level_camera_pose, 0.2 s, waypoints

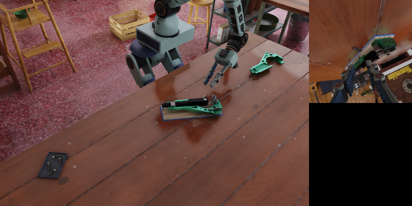R 274 811 1041, -57 47 -67, 68 -19 -71, 28. Base. Camera 880, 0 68 74, 100 0 0
R568703510443547433568481429028 B500500500

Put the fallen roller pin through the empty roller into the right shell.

R568704511448545427578489438028
